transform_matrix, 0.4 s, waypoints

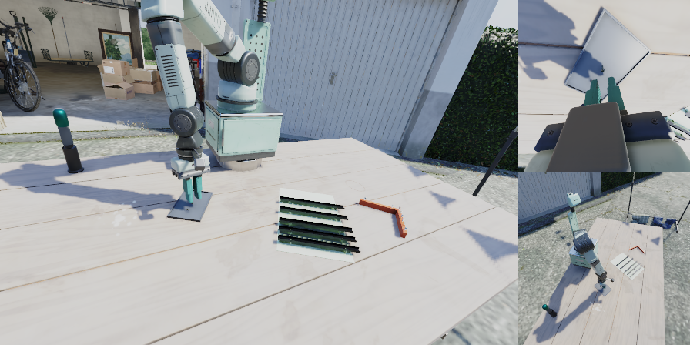R 271 -257 43, 10 3 -99, -26 97 0, 17. Camera 861 -373 451, -77 43 -47, 43 90 11
matrix: -0.961 -0.257 0.102 0.271 -0.255 0.966 0.027 -0.257 -0.105 0.000 -0.994 0.043; gripper: 0.017

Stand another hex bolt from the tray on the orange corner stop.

matrix: -0.960 -0.261 0.103 0.270 -0.259 0.965 0.028 -0.255 -0.107 0.000 -0.994 0.018
